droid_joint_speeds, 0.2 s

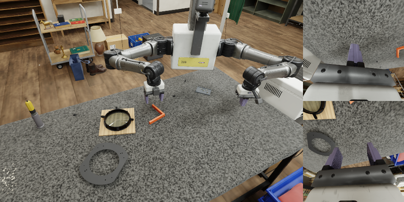R joints 96 50 -83 104 97 -100 37, 511 -256 297, 0 0 -100, -31 95 0, 68. L joints 92 51 -84 114 95 -97 64, 470 231 259, 0 0 -100, 0 -100 0, 0. Torso joints 281. Base. Camera 1292 -228 942, -76 -4 -65, -5 100 0

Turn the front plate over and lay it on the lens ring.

[-0.27, 0.17, -0.06, -0.27, -0.28, 0.19, -1.05, 0.28, 0.00, 0.00, 0.00, 0.00, 0.00, 0.00, 0.00, 1.00, 0.000, 0.000, 0.000, 0.00]
